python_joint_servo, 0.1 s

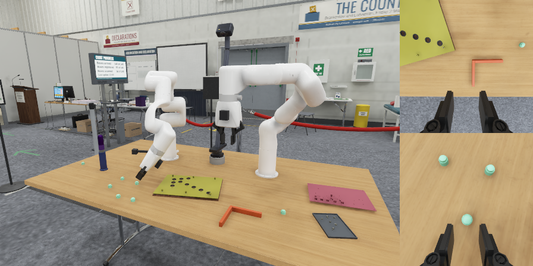R joints 35 14 -7 133 -46 49 134, 472 -225 62, 20 -54 -82, -94 -34 0, 34. L joints 102 -43 -66 112 -39 89 -136, 479 245 304, -1 0 -100, 0 100 0, 34. Camera 1371 569 547, -87 -44 -23, -45 89 -1
right.servo_j([0.618, 0.246, -0.123, 2.321, -0.802, 0.858, 2.343])
right.gripper.move(0.034)
left.servo_j([1.773, -0.753, -1.151, 1.959, -0.675, 1.552, -2.375])
left.gripper.move(0.034)

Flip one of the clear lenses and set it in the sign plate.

right.servo_j([0.611, 0.249, -0.130, 2.329, -0.814, 0.844, 2.345])
